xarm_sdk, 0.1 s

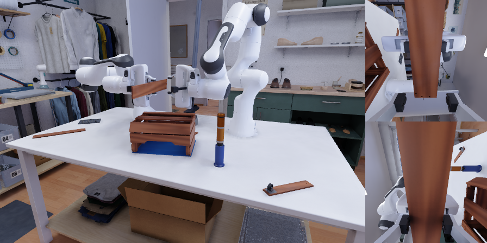R 489 0 330, 0 100 -1, 0 -1 -100, 49. L 421 55 329, 0 -100 5, 0 5 100, 62. Camera 1372 523 468, -88 -38 -29, -39 92 -1
right.set_servo_cartesian([489.1, 0.0, 329.7, -90.3, 0.0, 0.0])
right.set_gripper_position(516)
left.set_servo_cartesian([420.6, 54.8, 328.6, 87.4, -0.2, 0.0])
left.set_gripper_position(654)

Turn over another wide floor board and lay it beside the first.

right.set_servo_cartesian([489.0, -0.2, 329.9, -90.3, -0.1, 0.0])
right.set_gripper_position(410)
left.set_servo_cartesian([420.1, 50.3, 328.6, 87.4, -0.2, -0.1])
